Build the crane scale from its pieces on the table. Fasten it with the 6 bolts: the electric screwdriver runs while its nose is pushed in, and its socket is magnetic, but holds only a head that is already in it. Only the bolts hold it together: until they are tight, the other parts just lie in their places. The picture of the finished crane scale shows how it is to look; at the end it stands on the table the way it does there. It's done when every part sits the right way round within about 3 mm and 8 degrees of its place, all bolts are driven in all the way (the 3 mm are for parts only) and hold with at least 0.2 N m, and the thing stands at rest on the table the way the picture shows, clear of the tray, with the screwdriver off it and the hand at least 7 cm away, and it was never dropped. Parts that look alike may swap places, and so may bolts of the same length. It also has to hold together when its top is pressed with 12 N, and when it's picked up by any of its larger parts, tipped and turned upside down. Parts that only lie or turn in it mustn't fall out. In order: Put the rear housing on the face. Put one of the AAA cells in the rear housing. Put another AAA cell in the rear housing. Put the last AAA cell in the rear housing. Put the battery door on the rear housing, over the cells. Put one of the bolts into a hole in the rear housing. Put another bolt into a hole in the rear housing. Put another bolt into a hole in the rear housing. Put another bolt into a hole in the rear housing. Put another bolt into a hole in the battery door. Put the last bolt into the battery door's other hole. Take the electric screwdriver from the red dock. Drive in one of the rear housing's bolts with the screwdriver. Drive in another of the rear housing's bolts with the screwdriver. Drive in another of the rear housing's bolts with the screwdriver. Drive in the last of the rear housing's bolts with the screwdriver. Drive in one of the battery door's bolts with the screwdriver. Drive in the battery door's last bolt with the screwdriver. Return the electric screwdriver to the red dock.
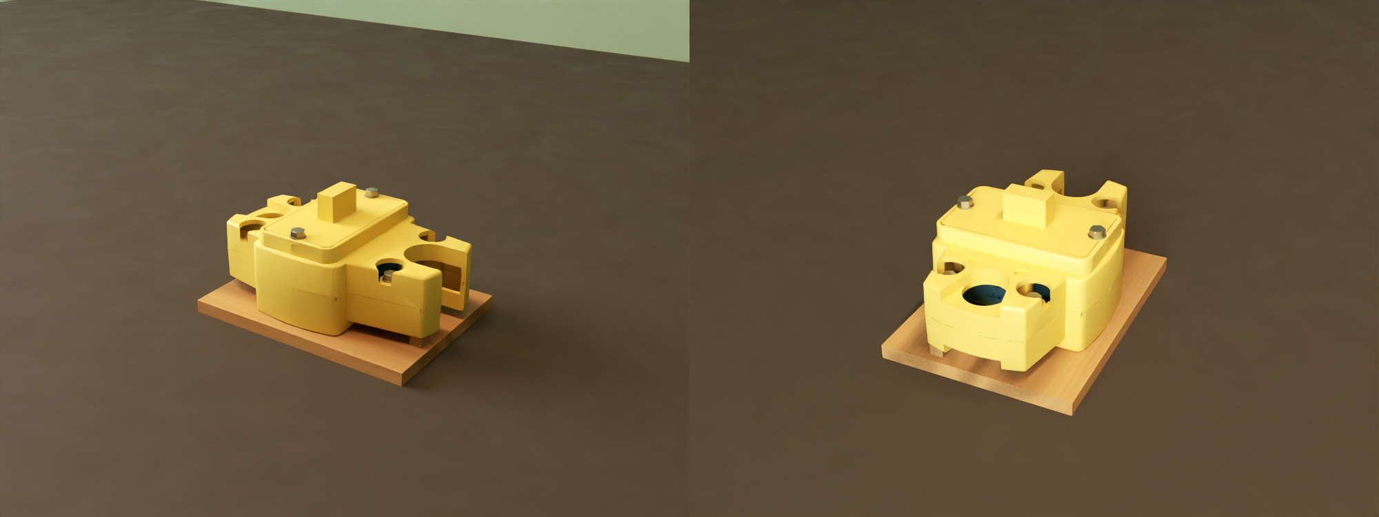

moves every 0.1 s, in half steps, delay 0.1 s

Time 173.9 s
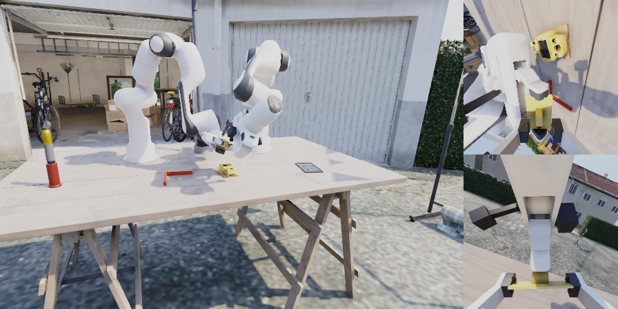C516 R496571530541496409414464463060e422466588 L496569530448565555503566425026e541477604

hold
L497502503
hold
hold
L500500500500500500474
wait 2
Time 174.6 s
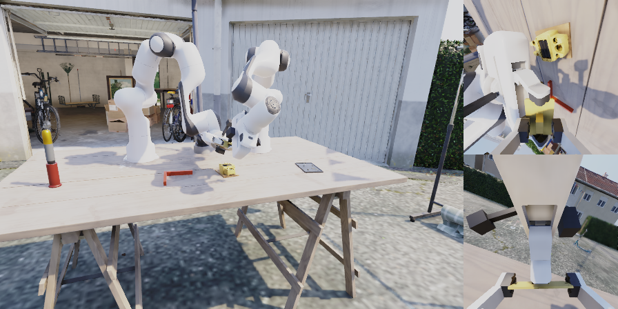C516 R496570530541496409414464463060e422466588 L495570531448565555503566425026e541477605

hold
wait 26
R499500502500500500518
hold
hold
hold
